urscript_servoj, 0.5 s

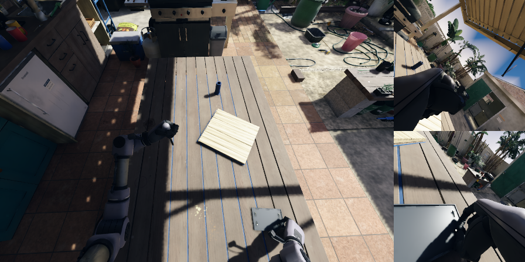R joints -52 17 116 -31 -49 82, 165 -405 760, 1 0 -100, 65 -76 0, 0, tips 16 41 107, 21 54 108, 5 45 63, -12 43 56, -28 40 51. L joints 17 11 95 102 -71 20, 517 72 1066, -35 -93 11, -94 34 -8, 0, tips 35 -63 103, 21 -37 69, 5 -36 68, -11 -32 63, -26 -32 57. Torso joints 568. Base. Head 0 60. Camera 227 0 1585, 50 0 -87, 0 -100 0
servoj([-0.9066, 0.2902, 2.0190, -0.5410, -0.8533, 1.4238]) # right
rq_move(255) # right
set_thumb([0.016, 0.041, 0.107]) # right
set_index([0.021, 0.054, 0.108]) # right
set_middle([0.005, 0.045, 0.063]) # right
set_ring([-0.012, 0.043, 0.056]) # right
set_little([-0.028, 0.040, 0.051]) # right
servoj([0.2911, 0.1878, 1.6538, 1.7833, -1.2314, 0.3557]) # left
rq_move(255) # left
set_thumb([0.035, -0.063, 0.103]) # left
set_index([0.021, -0.037, 0.069]) # left
set_middle([0.005, -0.036, 0.068]) # left
set_ring([-0.011, -0.032, 0.063]) # left
set_little([-0.026, -0.032, 0.057]) # left
set_torso([0.568])
set_base([0.000, 0.000, 0.0000])
set_head([-0.0015, 1.0478])

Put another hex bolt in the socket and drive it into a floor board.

servoj([-0.9218, 0.3040, 2.0592, -0.5260, -0.8812, 1.4174]) # right
set_thumb([0.017, 0.045, 0.105]) # right
set_index([0.022, 0.050, 0.106]) # right
set_ring([-0.012, 0.042, 0.056]) # right
set_little([-0.027, 0.040, 0.051]) # right
servoj([0.2924, 0.1880, 1.6561, 1.7788, -1.2326, 0.3572]) # left
set_thumb([0.034, -0.065, 0.102]) # left
set_index([0.019, -0.044, 0.056]) # left
set_middle([0.008, -0.043, 0.058]) # left
set_ring([-0.009, -0.044, 0.054]) # left
set_little([-0.025, -0.042, 0.048]) # left
